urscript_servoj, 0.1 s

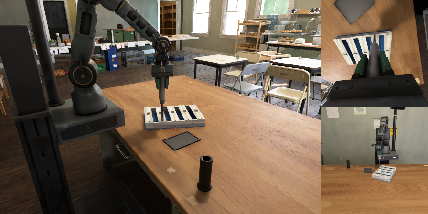R joints 22 6 127 0 47 93, 373 -123 229, 0 0 -100, -91 41 0, 30. Torso joints 510. Base. Camera -169 -914 514, 52 77 -38, 83 -56 -2
servoj([0.3757, 0.1035, 2.2248, 0.0059, 0.8199, 1.6164])
rq_move(173)
set_torso([0.510])
set_base([0.000, 0.000, 0.0000])

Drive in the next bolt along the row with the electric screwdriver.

servoj([0.3747, 0.1084, 2.2291, 0.0032, 0.8087, 1.6191])
rq_move(252)
set_base([0.000, 0.000, -0.0004])
